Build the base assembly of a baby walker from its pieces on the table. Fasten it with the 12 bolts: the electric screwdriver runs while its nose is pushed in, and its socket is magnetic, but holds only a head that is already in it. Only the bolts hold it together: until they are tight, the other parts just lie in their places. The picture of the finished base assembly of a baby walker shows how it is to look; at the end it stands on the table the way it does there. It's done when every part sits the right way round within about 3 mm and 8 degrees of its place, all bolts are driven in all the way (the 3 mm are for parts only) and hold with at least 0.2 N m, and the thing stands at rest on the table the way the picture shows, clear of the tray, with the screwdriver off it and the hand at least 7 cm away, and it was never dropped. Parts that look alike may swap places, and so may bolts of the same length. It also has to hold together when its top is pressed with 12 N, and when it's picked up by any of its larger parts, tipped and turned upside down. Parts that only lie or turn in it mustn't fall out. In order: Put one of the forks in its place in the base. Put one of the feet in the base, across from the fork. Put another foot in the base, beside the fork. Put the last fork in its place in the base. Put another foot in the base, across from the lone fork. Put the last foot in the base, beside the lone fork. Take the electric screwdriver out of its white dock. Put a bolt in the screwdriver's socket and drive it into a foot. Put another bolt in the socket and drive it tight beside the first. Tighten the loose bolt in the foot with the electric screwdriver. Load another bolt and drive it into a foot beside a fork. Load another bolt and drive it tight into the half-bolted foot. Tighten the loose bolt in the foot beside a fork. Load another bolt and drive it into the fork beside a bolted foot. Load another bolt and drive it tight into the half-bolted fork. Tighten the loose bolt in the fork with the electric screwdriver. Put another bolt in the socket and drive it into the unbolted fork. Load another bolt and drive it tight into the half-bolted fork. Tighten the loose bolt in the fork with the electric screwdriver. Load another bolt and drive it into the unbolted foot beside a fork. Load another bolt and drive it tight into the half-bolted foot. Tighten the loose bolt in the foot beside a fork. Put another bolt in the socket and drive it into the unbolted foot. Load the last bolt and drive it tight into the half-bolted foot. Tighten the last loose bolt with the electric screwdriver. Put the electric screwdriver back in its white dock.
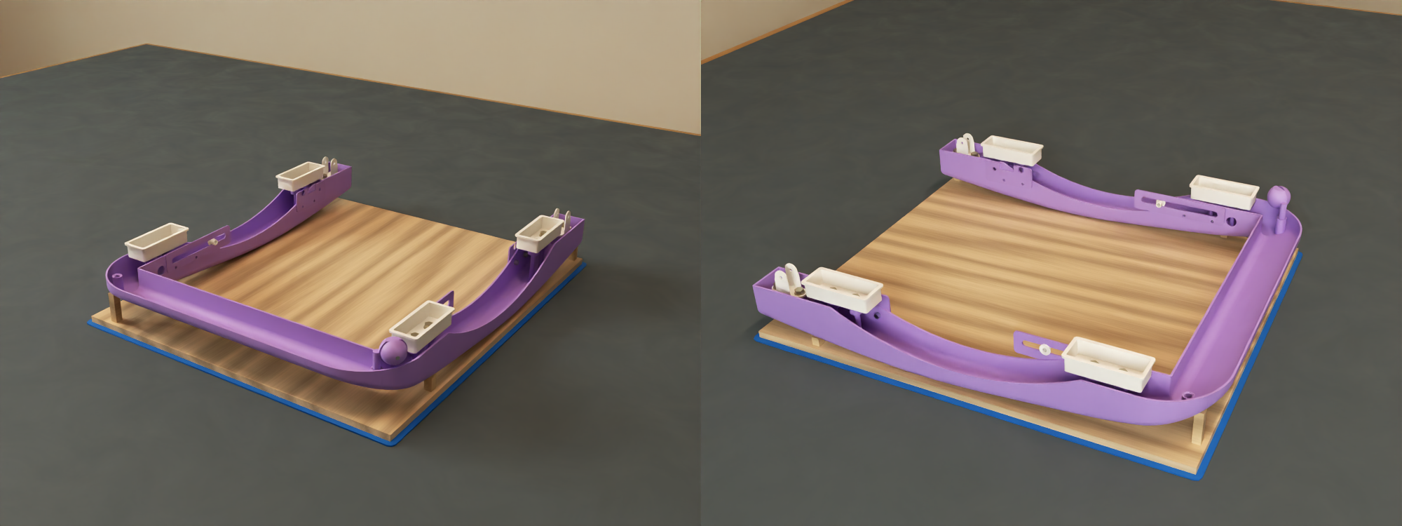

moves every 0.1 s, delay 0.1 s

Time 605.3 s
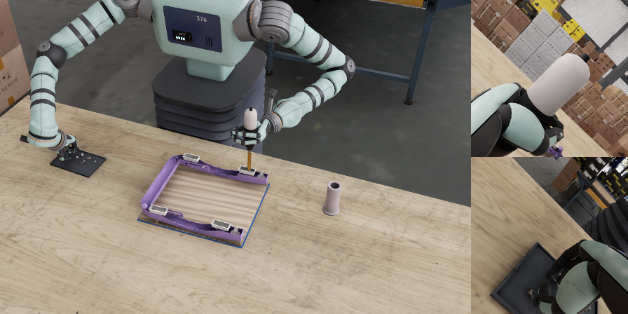C540 R369779583495600502542500591002t515529591i515551592m505536562e359711627 L500732554401497485485497599000t513469602i517463603m504465601e587729639

R501503501 L494500503
R501502501 L496500502
R500502501 L498500502
L499500502500500499500
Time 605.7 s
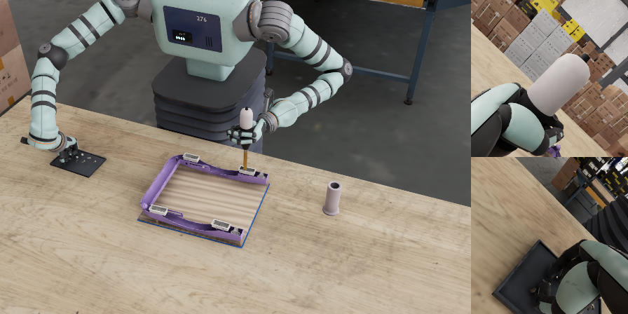C540 R369781583495600502542500591002t515529591i515551592m505536562e359712627 L497732555401497485485497599000t513469602i517463603m504465601e585732639

R500501501
Rt499500500
hold
hold
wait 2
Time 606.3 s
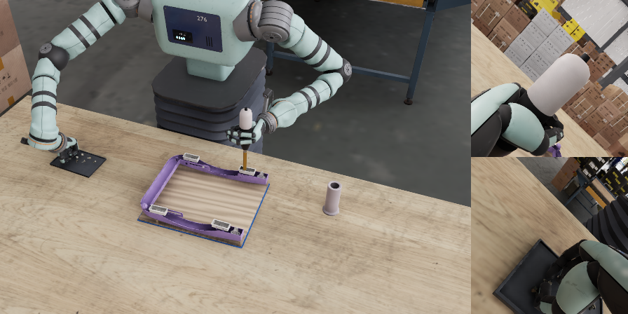C540 R369781583495600502542500591002t514529590i515550591m505536562e360712626 L497732555401497485485497599000t513469602i517463603m504465601e585732639

Ri500501501
Rt500499501
hold
hold
hold
hold
hold
hold
Rt499498501
Ri499501502
hold
Rt500498501
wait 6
Ri499502502
hold
hold
Rt501499501
hold
Ri499502501
hold
Rt500500501 L500499501
L500500501
L500500501
L499500501
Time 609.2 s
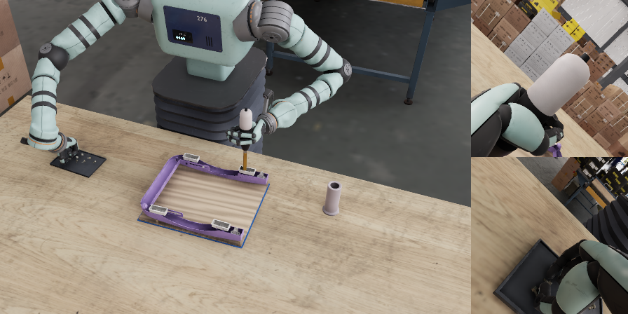C540 R369781583495600502542500591002t515529591i515551592m505536562e360712626 L497733555401497485485497599000t513469602i517463603m504465601e585732640

Rt500499500 L499500501
Rt501500500i499501501 L500501501
Rt500504500i500496501 L501502501500500500500
Ri501495500
